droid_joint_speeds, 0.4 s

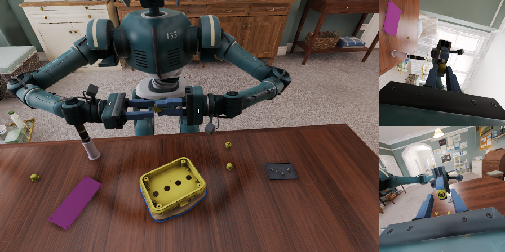R joints 67 51 -70 110 -22 34 -79, 429 -14 1100, 0 100 0, 100 0 -1, 42. L joints 60 50 -62 110 150 -38 16, 428 19 1100, -1 -100 -1, -3 -1 100, 21. Torso joints 376. Base. Camera 897 65 1462, -73 6 -68, 8 100 0

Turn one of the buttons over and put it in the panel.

[0.02, -0.03, -0.03, 0.00, 0.00, -0.04, 0.06, 0.61, -0.07, -0.02, 0.08, 0.00, -0.09, -0.03, 0.02, 0.86, 0.001, 0.000, 0.000, 0.000]
